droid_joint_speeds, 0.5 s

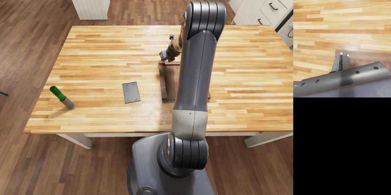R joints 17 52 79 33 24 -53, 653 -127 835, 50 9 -86, 15 -99 -2, 6. Torso joints 471. Base. Camera 8 138 1481, 50 -11 -86, -22 -98 0

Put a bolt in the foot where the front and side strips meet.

[0.00, 0.03, -0.01, 0.01, -0.04, -0.06, 1.00, 0.000, 0.000, 0.000, 0.000]
